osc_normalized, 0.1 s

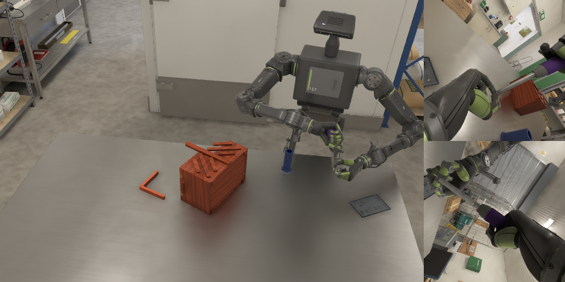R 547 134 1056, 71 68 -17, -68 73 6, 0, tips 36 63 103, 19 35 71, 6 34 70, -9 31 65, -21 38 55. L 479 121 889, 15 -99 -8, -98 -16 14, 0, tips 19 -41 106, 19 -53 108, 7 -45 63, -11 -43 56, -22 -42 51. Base. Camera 1996 96 2090, -76 -27 -60, -34 94 1

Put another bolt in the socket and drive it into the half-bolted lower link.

[0.000, 0.000, 0.000, 0.000, 0.000, 0.000, 1.00, 0.000, 0.000, 0.000, 0.000, 0.000, 0.000, 0.000, 0.000, 0.000, 0.000, 0.000, 0.000, 0.000, 0.000, 0.000, 0.000, 0.000, 0.000, 0.000, 0.000, 0.000, 0.99, 0.000, 0.025, 0.016, -0.005, -0.025, 0.022, 0.000, 0.000, 0.000, 0.000, 0.000, 0.000, 0.000, 0.000, 0.000, 0.000, 0.000, 0.000]
